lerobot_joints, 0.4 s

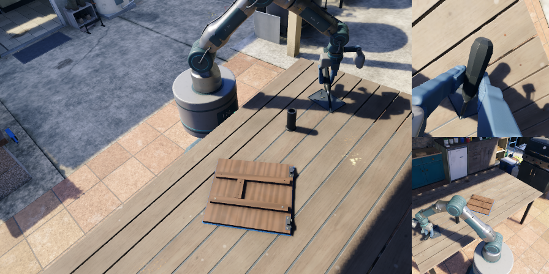R joints -35 39 90 6 51 80, 515 358 818, -6 6 -100, 76 65 0, 29. Torso joints 58. Base. Camera 1053 -800 1770, -57 40 -72, 69 71 -15
{"j1.pos": -34.7, "j2.pos": 39.0, "j3.pos": 90.2, "j4.pos": 5.6, "j5.pos": 51.0, "j6.pos": 80.1, "grip.pos": 32, "t1.pos": 57.6, "forward.pos": 0.0, "left.pos": 0.0, "turn_left.pos": 0.0}

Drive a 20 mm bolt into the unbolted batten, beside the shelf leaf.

{"j1.pos": -34.5, "j2.pos": 39.1, "j3.pos": 90.0, "j4.pos": 5.5, "j5.pos": 51.2, "j6.pos": 80.0, "grip.pos": 0, "t1.pos": 57.7, "forward.pos": 0.0, "left.pos": 0.0, "turn_left.pos": 0.0}
